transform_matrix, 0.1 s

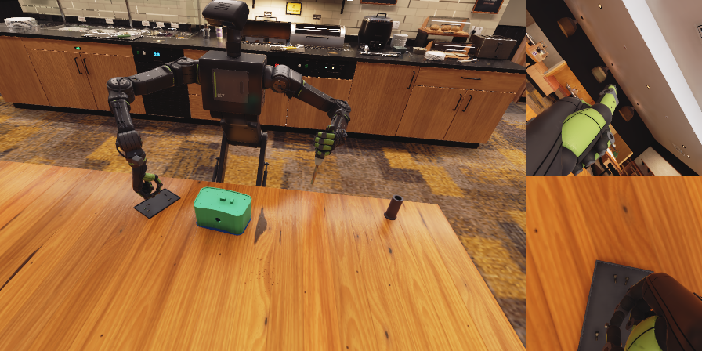R 551 -180 55, -31 59 -74, 52 -55 -65, 0, tips 18 39 106, 19 52 108, 7 44 71, -10 41 62, -21 40 57. L 478 355 324, 43 -87 25, -83 -49 -25, 0, tips 54 -100 78, 22 -44 79, 5 -41 77, -11 -40 77, -30 -50 79. Base. Camera 1303 288 748, -80 -8 -59, -13 99 5
right matrix: 0.793 0.523 -0.312 0.551 0.593 -0.548 0.590 -0.180 0.138 -0.653 -0.745 0.055; gripper: 0.000; thumb: 0.018 0.039 0.106; index: 0.019 0.052 0.108; middle: 0.007 0.044 0.071; ring: -0.010 0.041 0.062; little: -0.021 0.040 0.057
left matrix: -0.345 -0.834 0.432 0.478 0.102 -0.490 -0.866 0.355 0.933 -0.255 0.254 0.324; gripper: 0.000; thumb: 0.054 -0.100 0.078; index: 0.022 -0.044 0.079; middle: 0.005 -0.041 0.077; ring: -0.011 -0.040 0.077; little: -0.030 -0.050 0.079
base: 0.000 0.000 0.000

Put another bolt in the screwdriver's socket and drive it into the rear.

right matrix: 0.736 0.578 -0.353 0.549 0.637 -0.413 0.651 -0.182 0.231 -0.704 -0.672 0.059; thumb: 0.018 0.040 0.105; index: 0.019 0.051 0.108; middle: 0.006 0.043 0.071
left matrix: -0.364 -0.874 0.322 0.474 0.147 -0.395 -0.907 0.303 0.920 -0.283 0.272 0.328; thumb: 0.055 -0.100 0.078; index: 0.022 -0.045 0.075; middle: 0.005 -0.043 0.074; ring: -0.011 -0.040 0.073; little: -0.029 -0.050 0.079
